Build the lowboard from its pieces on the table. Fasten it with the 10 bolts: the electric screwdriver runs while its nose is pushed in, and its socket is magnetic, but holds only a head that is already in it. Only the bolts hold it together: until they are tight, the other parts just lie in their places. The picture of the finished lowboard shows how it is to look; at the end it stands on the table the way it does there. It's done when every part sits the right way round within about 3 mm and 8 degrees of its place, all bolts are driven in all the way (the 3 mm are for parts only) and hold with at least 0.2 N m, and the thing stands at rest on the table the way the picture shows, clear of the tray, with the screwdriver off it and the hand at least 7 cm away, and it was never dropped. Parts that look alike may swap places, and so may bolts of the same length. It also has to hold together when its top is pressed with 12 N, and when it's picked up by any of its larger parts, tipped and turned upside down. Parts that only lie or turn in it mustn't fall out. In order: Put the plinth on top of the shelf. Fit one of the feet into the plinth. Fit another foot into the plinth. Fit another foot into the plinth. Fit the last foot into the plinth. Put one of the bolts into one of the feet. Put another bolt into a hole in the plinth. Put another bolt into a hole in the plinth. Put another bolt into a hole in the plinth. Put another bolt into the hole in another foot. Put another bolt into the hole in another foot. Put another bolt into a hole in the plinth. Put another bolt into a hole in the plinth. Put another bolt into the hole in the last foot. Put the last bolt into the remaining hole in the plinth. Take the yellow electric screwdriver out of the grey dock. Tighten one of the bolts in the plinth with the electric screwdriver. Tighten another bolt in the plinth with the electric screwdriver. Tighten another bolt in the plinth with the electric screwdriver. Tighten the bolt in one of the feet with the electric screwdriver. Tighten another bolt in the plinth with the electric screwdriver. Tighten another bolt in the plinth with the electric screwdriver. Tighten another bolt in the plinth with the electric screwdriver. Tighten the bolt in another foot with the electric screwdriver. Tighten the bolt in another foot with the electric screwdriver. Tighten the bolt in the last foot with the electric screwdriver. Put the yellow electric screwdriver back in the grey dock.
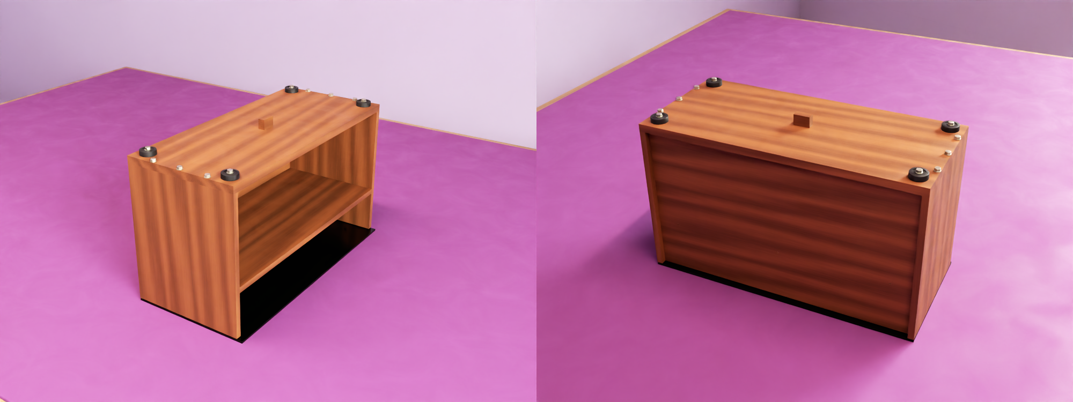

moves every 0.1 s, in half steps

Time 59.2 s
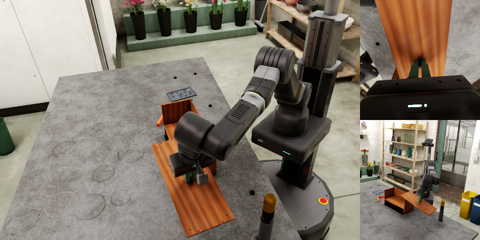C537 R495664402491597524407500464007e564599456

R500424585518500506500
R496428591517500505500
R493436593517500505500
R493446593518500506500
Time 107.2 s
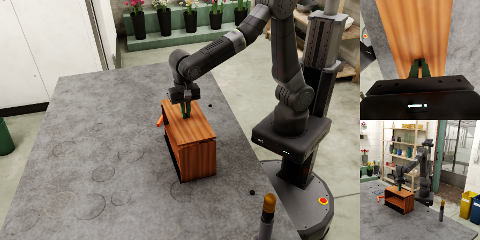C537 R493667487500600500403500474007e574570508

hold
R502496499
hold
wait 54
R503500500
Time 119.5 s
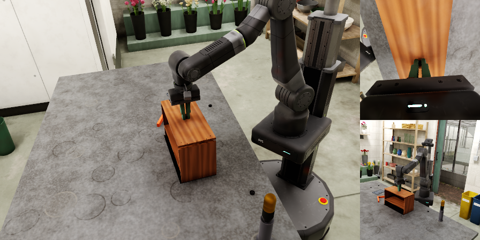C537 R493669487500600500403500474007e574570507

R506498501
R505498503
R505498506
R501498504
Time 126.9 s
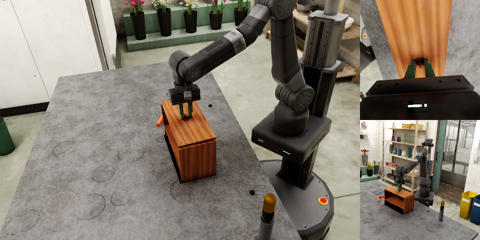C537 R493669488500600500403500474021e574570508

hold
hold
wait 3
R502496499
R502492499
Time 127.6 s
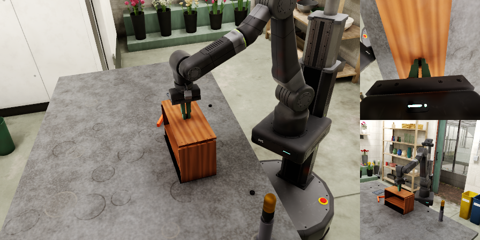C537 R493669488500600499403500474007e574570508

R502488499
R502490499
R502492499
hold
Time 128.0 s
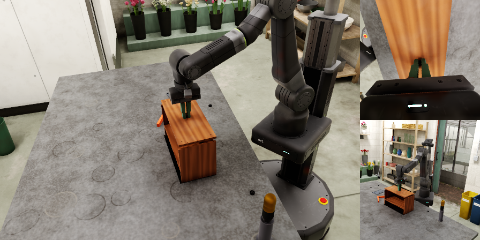C537 R493667487500600499403500474007e574569508

hold
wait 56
R501500502
R503504503
R504504502
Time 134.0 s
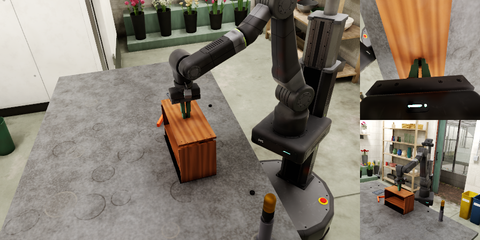C537 R493668487500600499403500474007e574570508

R503502500
hold
R503500500
hold
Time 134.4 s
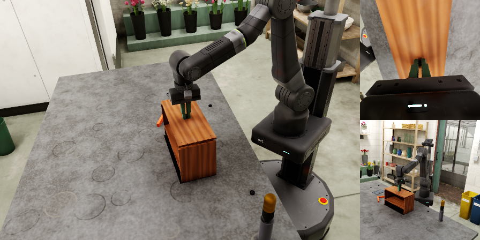C537 R493669487500600499403500474007e574570508

hold
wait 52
R500496500
R499496498
R500496497
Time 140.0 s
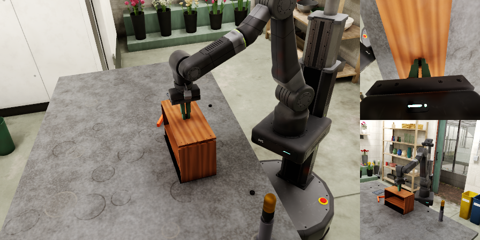C537 R493669487500600499403500474007e574570508

R503496497
R506496501
R507496502
R505498503
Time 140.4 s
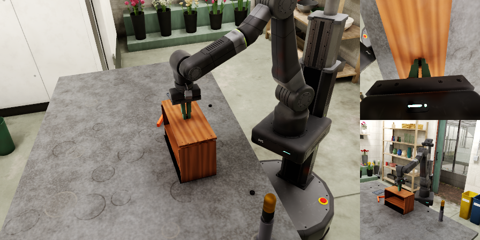C537 R494668487500600499403500474007e574570508

R501498504
R498498504
R497498503
R499498498
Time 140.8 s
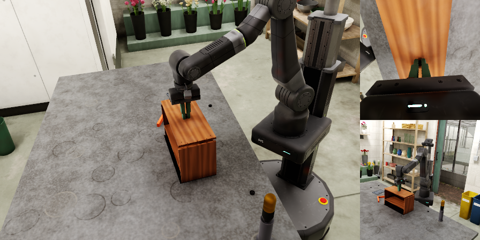C537 R493669488500600499403500474007e574570508

R502498496
R505496496
R506498498
R506498501
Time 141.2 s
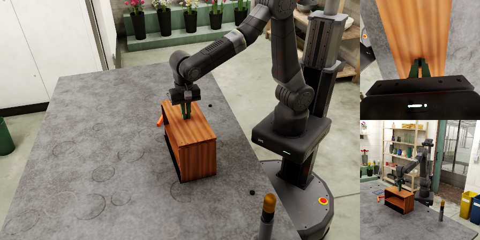C537 R493669487500600499403500474007e574570508

R503500503
R501500504500502500514
hold
hold
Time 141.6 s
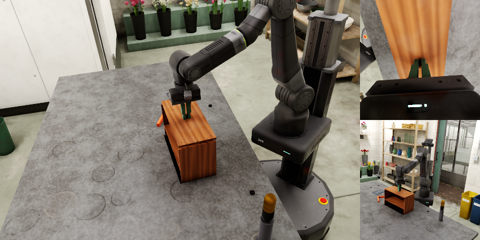C537 R493669487500600499403500475007e574570508

hold
hold
hold
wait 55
R503500500500500500479
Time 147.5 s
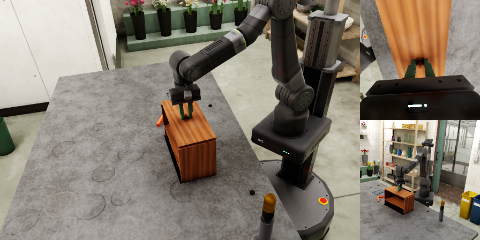C537 R493669487500600499403500475021e574570508

hold
hold
hold
hold
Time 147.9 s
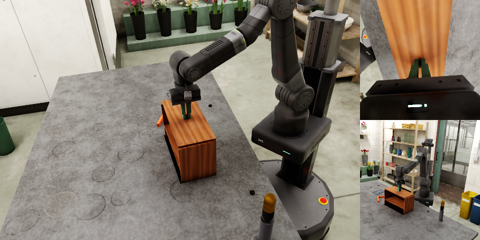C537 R494669487500600499403500475007e574570508

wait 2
R501494502
R500490500
R500488500
R500488500
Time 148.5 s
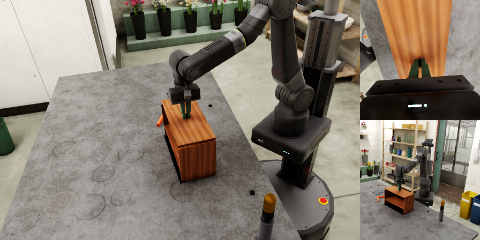C537 R493668487500600499403500475007e574570508

R500490500
hold
R503496500
hold
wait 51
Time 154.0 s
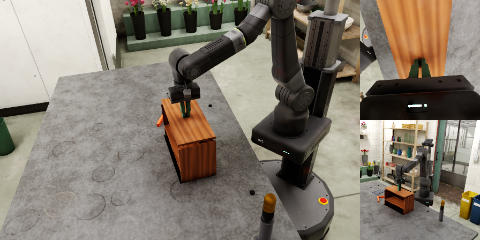C537 R493667487500600499403500475007e574569508

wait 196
R502498499
R501500494498498501500
R501502492
R502504493
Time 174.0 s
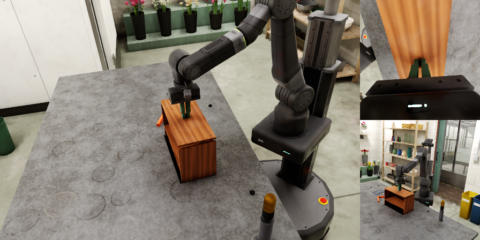C537 R493667487500600499403500474007e574570508

hold
hold
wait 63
R502498499
R502500499
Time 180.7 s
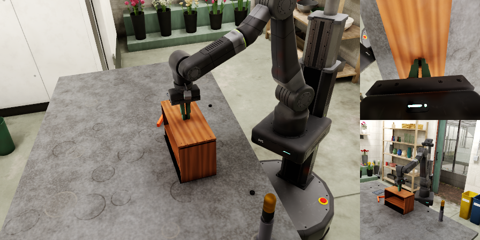C537 R493668486500600499403499474007e574570507

R503502500
R503502500
R503502500
R503502500
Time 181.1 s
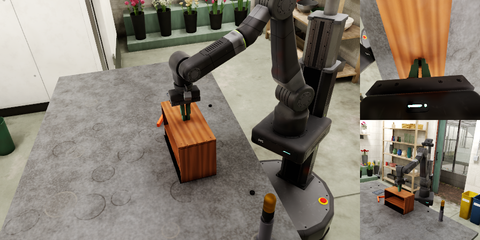C537 R493669486500600499403499474007e573570507

hold
hold
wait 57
R501500502500500500514
hold
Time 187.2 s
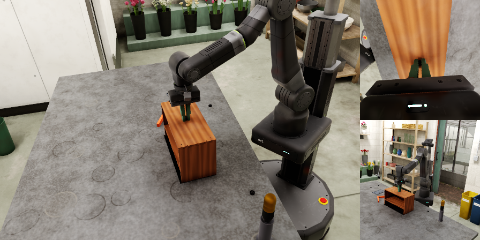C537 R493669486500600498403500474007e573570507

hold
R503498500
hold
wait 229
R501488502
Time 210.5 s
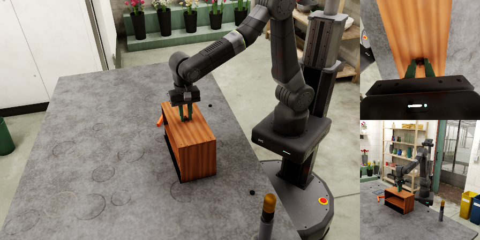C537 R493669486500600498403500474021e573570507

R500478500
R502474499
R503474497500500500511
R508476494500498503500
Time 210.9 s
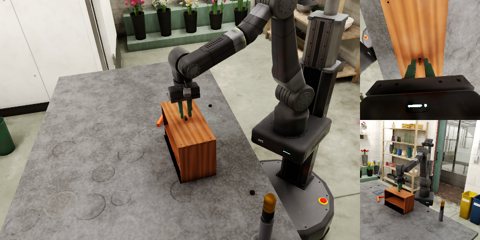C537 R493665486500600498403500474021e575569508

R513478487498498507500
R527468473495496509500
R541458459493494513500
R557460443491492515500
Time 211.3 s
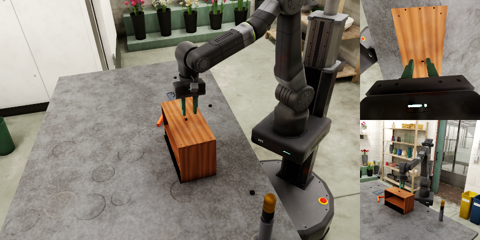C537 R498658480493600495404492472032e584567510

R565470431490490513500
R570484425490486510500
R573496422491484508500
R572512424493484503500
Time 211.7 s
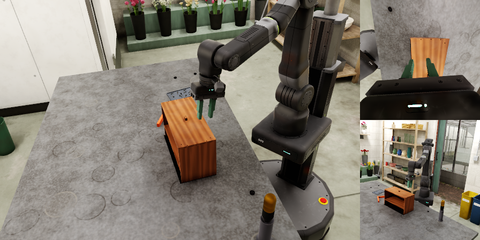C537 R512654464486598488409482464032e596564514

R572528426496486501500
R569542429499486498500
R568550432502486496500
R567562440502488493500
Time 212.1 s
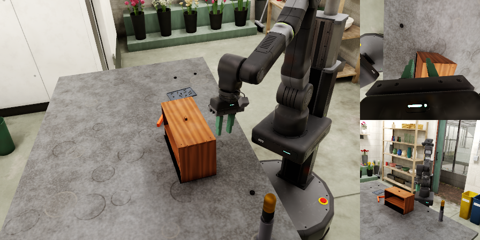C537 R525661451487598485412482456032e598564511

R565572450502490493500
R562578455505492493500
R557582456508494494500
R544586459509496492500
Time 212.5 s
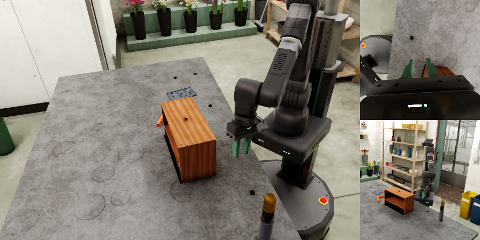C537 R539676440492599488415487449032e595566500

R535590464509496492500
R532594469509498492500
R534596475508500494500
R526590481507502497500
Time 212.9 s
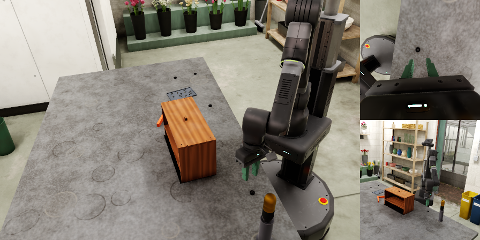C537 R548699431498600496415496447032e589573483

R517576489506502498500
R507554497
R504532502
R501514504
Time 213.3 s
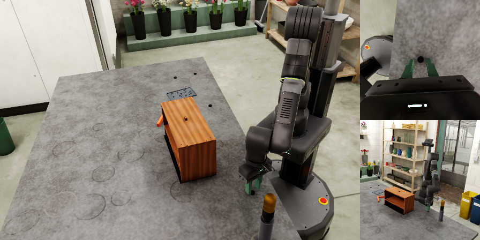C537 R550712430499600499415499447032e586578472

hold
hold
hold
R501498502502500499500
hold
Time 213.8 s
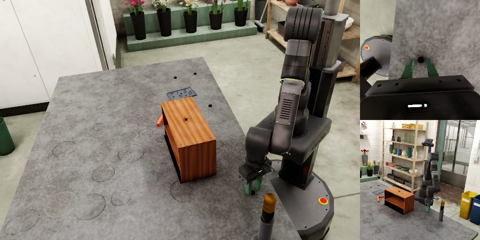C537 R550712430499600499415499447032e586579472

hold
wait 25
R498500501
R496504501
R494510499
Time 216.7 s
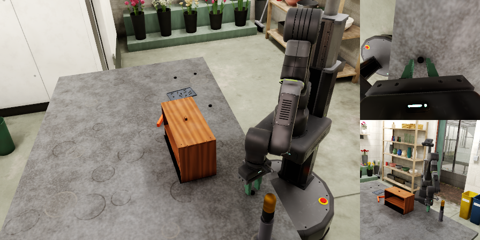C537 R549713430500600500415500447032e585579471

R497514500
R500512500
hold
R501500502
R501500502498500501468
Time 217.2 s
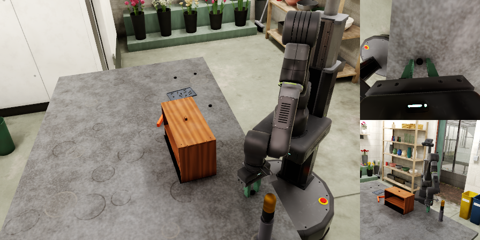C537 R549715430500600500415500447032e584580470

hold
hold
hold
hold
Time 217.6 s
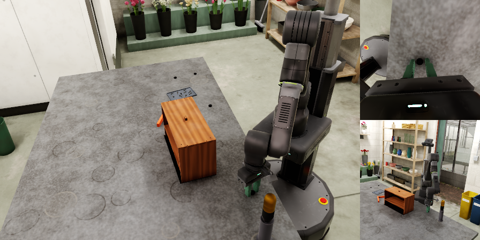C537 R549715430500600500415499447018e584580470

hold
hold
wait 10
R498498501
R500492500
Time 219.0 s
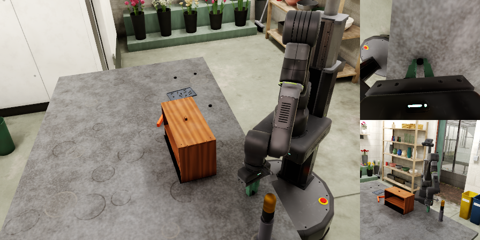C537 R549715430499600499415499447018e584580470

R501484502
R503480503
R501480504500498500500
R498478504503496503500
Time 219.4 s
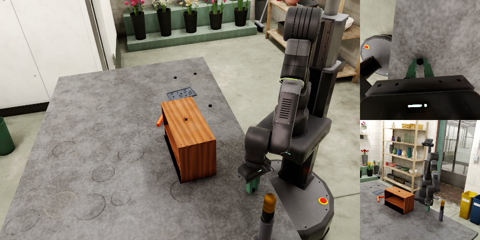C537 R549711430499600499415499447018e585579472

R493468503506492508500
R487452506511486514500
R476434509516482520500
R466416509520480528500
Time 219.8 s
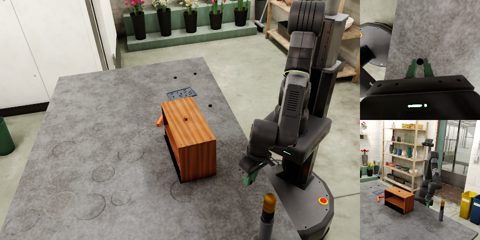C537 R545699431487599508422495438018e589575477

R458408511524480532500
R447406517527482537500
R441408522529486539500
R439410526530490540500
